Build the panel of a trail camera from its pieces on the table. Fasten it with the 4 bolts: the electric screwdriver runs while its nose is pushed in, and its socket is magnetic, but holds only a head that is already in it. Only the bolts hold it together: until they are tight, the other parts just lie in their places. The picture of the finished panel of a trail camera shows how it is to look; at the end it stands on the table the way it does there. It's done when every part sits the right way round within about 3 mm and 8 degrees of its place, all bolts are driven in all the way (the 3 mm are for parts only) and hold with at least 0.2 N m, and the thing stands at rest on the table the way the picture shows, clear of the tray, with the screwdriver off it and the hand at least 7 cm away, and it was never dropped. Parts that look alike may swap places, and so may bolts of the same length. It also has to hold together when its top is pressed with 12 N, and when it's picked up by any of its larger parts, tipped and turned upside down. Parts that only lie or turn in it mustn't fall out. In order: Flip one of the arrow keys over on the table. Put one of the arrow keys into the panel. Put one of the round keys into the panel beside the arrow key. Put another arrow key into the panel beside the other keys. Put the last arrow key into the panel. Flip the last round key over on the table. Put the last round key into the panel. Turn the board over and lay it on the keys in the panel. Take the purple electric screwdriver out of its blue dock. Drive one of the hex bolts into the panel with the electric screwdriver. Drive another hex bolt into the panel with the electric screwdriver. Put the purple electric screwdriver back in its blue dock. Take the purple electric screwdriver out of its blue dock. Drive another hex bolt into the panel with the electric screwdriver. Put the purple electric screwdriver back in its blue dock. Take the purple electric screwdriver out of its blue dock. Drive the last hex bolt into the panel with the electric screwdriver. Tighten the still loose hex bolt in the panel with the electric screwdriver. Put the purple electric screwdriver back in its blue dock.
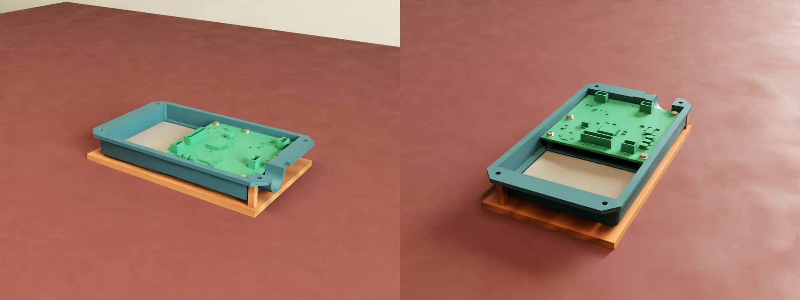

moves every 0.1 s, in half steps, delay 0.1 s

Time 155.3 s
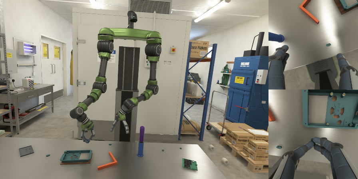C510 R418644501504600500404504473000t500492644i512508646m488508646e423553571 L476634530499594465408513537126t500575646i512426647m488426647e546556605

R455434409501514496500
R458440419501512496500
R463450430501510496500 L502498501
R472462447501508498500
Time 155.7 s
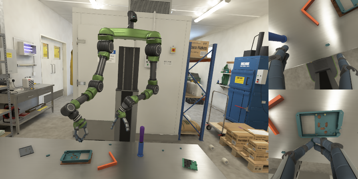C510 R411634486506600501402507481000t500492644i512508646m488508646e417548558 L476630530500594466408513537126t500575646i512426647m488426647e547556606

R483472462
R491482478500504500500
hold
hold
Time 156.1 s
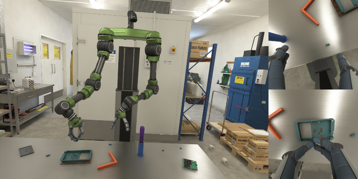C510 R407629478507600501401508485000t500492644i512508646m488508646e414544551 L476630530500594466408513537126t500575646i512426647m488426647e547556606

hold
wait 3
R502506501e498508499 L500508503e498510499
R500522503e498524499 L500522503e498524499
R502542504e498542499 L500542503e498544499
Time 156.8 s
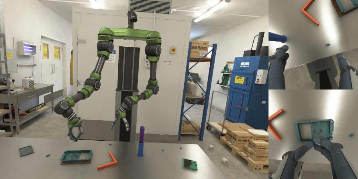C510 R407628477507600501401508485000t500492644i512508646m488508646e414544551 L476630530500594466408513537126t500575646i512426647m488426647e547556606

R500558503e500560500 L502558501e498560499
R502568501e500572500 L502570501e498574499
R502574501e500580500 L502576501e498580499
R502574501e500584500 L502576501e500584500
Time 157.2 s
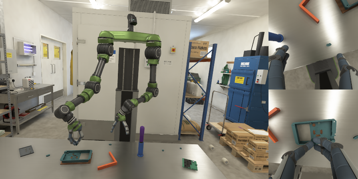C510 R407637478507600501401507485000t500492644i512508646m488508646e414552550 L476639530500594466408513537126t500575646i512426647m488426647e547563606

R502568501e500582500 L502568501e500582500
R502554501e500574500 L500554503e502574501
R500534500e500558500 L500534503e502558501
hold
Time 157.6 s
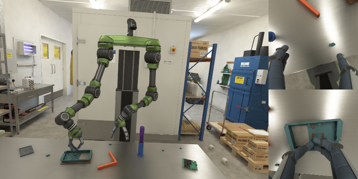C510 R407649478507600501401507485000t500492644i512508646m488508646e414562550 L476650530500594465408513537126t500575646i512426647m488426647e547573606

hold
hold
hold
hold
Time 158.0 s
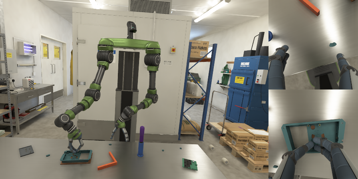C510 R407651478508600501401508485000t500492644i512508646m488508646e414567551 L476652530500594466408513537126t500575646i512426647m488426647e547578606

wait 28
R502500501
R503506502
R504514501
R504526501498502499500
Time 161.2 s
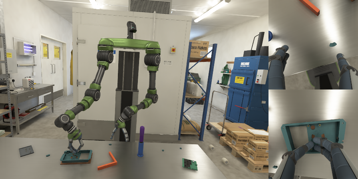C510 R407652478508600501401508485000t500492644i512508646m488508646e414567550 L476653530500594466408513537126t500575646i512426647m488426647e547578606

R504530501
R502530501
R502522501
R502516501
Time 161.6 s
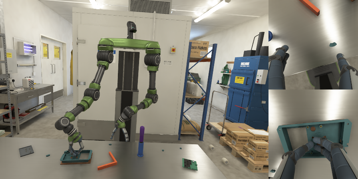C510 R407656477508600501401508486000t500492644i512508646m488508646e413565548 L476653530500594466408513537126t500575646i512426647m488426647e547578606

R503510502
R503506502
hold
hold
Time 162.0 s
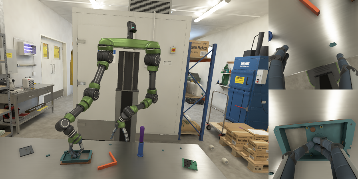C510 R408659477508600501401508486000t500492644i512508646m488508646e412565547 L476653530500594466408513537126t500575646i512426647m488426647e547578606

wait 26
Rt500501500
Rt500500501
R500500503t500497501i500502500m500502500
Rt500495501i500504501m500504501
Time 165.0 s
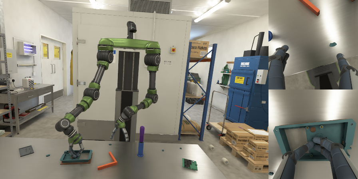C510 R408659477508600501401508486000t500492644i512508646m488508646e412565547 L476653530500594466408513537126t500575646i512426647m488426647e547578606

Rt500495501
Rt500496501
Rt500497500i500502500m500502500
hold
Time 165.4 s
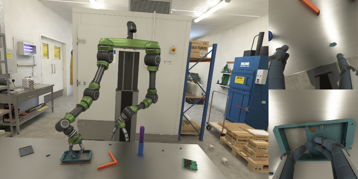C510 R407659478508600501401508486007t500487645i512512647m488512647e412564547 L476653530500594466408513537126t500575646i512426647m488426647e547578606

R502496501t500499500
R502494501i500501500m500501500
R502490501t500497500i500504500m500504500
R500484503i500503500
R500478503t500496500i500504500m500504500
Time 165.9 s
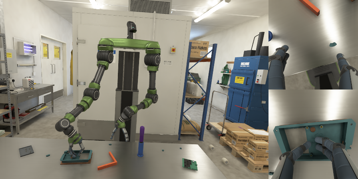C510 R408658477508600501401508486011t500485645i512514646m488514646e412565547 L476653530500594466408513537126t500575646i512426647m488426647e547578606

R499470502t500490500i500510500m500510500
R499466502t500496500i500505500m500504500
R499468502t500490500i500511500m500511500
R499474502
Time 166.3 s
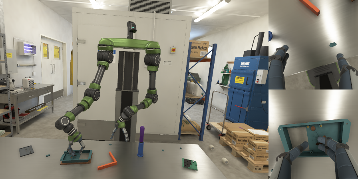C510 R407654477508600501401508486027t500477645i512522647m488521646e413566550 L476653530500594466408513537126t500575646i512426647m488426647e547578606

R499484502
Rt500497500
hold
hold
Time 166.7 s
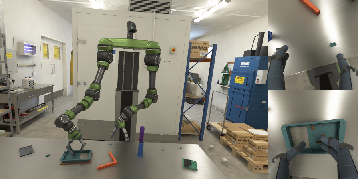C510 R407651477508600501401508486041t500471645i512529647m488529647e413567551 L476653530500594466408513537126t500575646i512426647m488426647e547578606

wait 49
R502496501 L502498501
R503490500 L502492501
R505480496496502502500 L504482501
R512464491492502504500 L510470497498498499500
R520448483484502508500 L519456492497496500500
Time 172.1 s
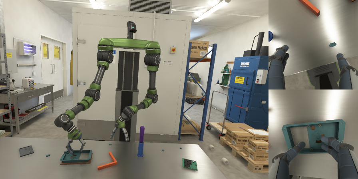C510 R407650477508600500401508486042t500470645i512529647m488529646e414567551 L476652530500594465408513537126t500575646i512426647m488426647e547578606

R532432471478504513500 L535440484492492501500
R545420466471504516500t500501500i500499500m500499500 L550428477489488502500
R559410462468506516500 L567420470483484502500
R570404463466506515500 L579416464482480501500
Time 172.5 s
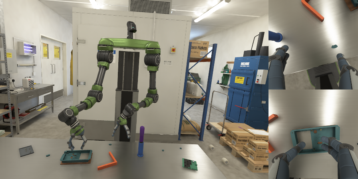C510 R411641473502599489401500488042t500470645i512529647m488529647e418571558 L480643527501593462407514533126t500575646i512426647m488426647e549578610

R581404468466506512500 L587414460480478503500
R588408473468506509500m500499500 L590414457479478502500
R596414479471504506500 L591416455479478502500
R602418481473504502500t500501500i500499500 L591418455477478500500
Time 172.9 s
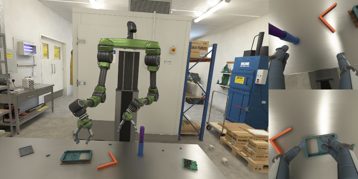C510 R423625467494596471401491492040t500471645i512528647m488528646e425575566 L494629521504588453403515521126t500575646i512426647m488426647e551576618

R606422485476502499500 L589416454477478500500
R610424487478502496500 L590416453477478500500
R612426494480502493500 L589414451479478502500
R614430498482500491500m500499500 L589414451479478502500
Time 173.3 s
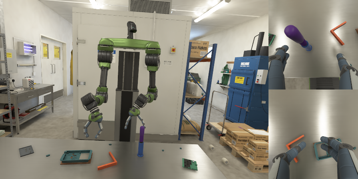C510 R440612463492591458401489495039t500472645i512527647m488528646e429576570 L508616513509582444402516508126t500575646i512426647m488426647e549575624

R614436501484500491500 L586416455479476502500
R615442503486498489500 L586416455479476502500
R617448510490498487500 L586416455479476502500
R619454514491496486500t500501500i500499500m500499500 L588416453477478500500
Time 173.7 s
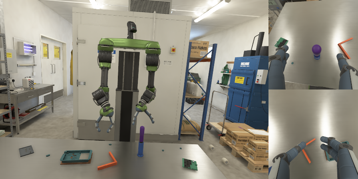C510 R459602463496587450400493496038t500472645i512527647m488527646e432576572 L523602505515576436401514493126t500575646i512426647m488426647e544575625

R622460521494496485500t500505499i500496499m500496499 L586418452477478500500
R624468525495496486500t500510497i500493498m500493498 L586418455477478500500
R626474529498496486500t500499500i500500501m500500501 L589418454479478502500
R626480532501496486500t500497501i500502501m500502501 L591418455479478502500
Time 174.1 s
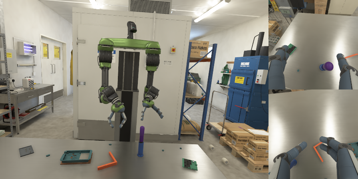C510 R479595465503585447400501495030t500476644i512524646m488524646e436576572 L537588497523568430403512480126t500575646i512426647m488426647e539576621

R628486536504494485500 L592418454479478502500
R626492539505494486500i500501500 L592418454479478502500
R624498541508496486500 L592416454479476502500
R622502544510496487500i500499500 L591414455479476502500
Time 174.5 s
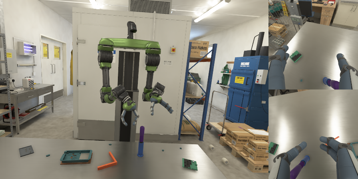C510 R499592471511585448401508493035t500474645i512526647m488525647e440575571 L552575489531560426406507467126t500575646i512426647m488426647e537578613

R620510547511496488500 L592414457477476500500
R617518550513496490500t500501500m500499500 L590412457477478500500
R613526552514496491500 L590412457479478502500
R611530555516498492500 L588412456478478503500
